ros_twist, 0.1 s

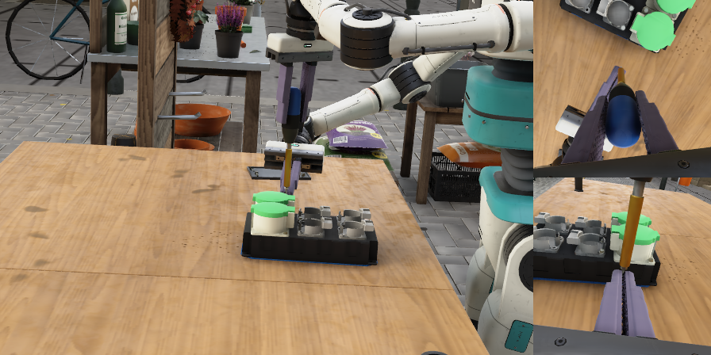R 485 21 826, 0 95 -31, 100 0 0, 3. L 484 35 993, 7 -9 -99, 78 62 0, 36. Base. Camera 337 1789 1363, 10 -96 -27, -99 -12 6

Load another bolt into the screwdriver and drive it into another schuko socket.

right_twist: {linear: {x: 0.000, y: 0.000, z: 0.000}, angular: {x: 0.00, y: 0.00, z: 0.00}}
right_gripper: {position: 0.000}
left_twist: {linear: {x: 0.001, y: 0.000, z: -0.011}, angular: {x: 0.00, y: 0.00, z: 0.00}}
left_gripper: {position: 0.026}
cmd_vel: {linear: {x: 0.000, y: 0.000}, angular: {z: 0.00}}
